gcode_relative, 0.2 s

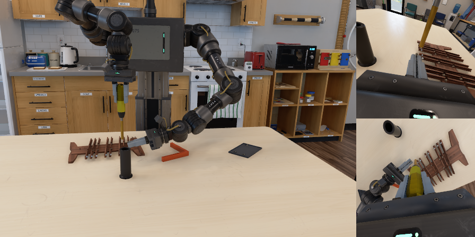R 539 -59 255, 0 1 -100, -17 -99 -1, 29. L 541 -26 71, 25 -95 -21, -97 -26 1, 2. Base. Camera 1677 187 503, -96 -2 -27, -3 100 2

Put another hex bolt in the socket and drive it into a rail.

T1 G91 G1 X0.0 Y0.0 Z0.0 A0.0 B0.0 C0.0 S0.0
T2 G91 G1 X4.3 Y-13.7 Z1.8 A0.0 B0.0 C0.0 S0.2
